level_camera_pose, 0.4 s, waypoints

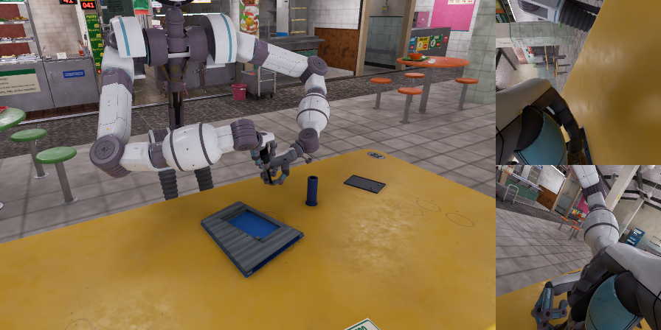R 51 523 1189, 13 93 34, 55 -35 76, 24, tips 21 31 152, 33 72 154, 9 77 155. L 78 650 1225, -28 54 -79, 94 0 -34, 0, tips 25 -50 133, 28 -66 135, 9 -55 81. Base. Camera 1458, -1 42 91, 100 3 0
R513631547513593534555465576024t500500500i500500500m500500500 L519662556472554421594500466000t500500500i500500500m500500500 B500500500

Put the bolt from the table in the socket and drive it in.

R513631547513593535577468555010t503530491i497483493m499481491 L519662557472555421594499466000t500498499i500502499m500500499 B501499500
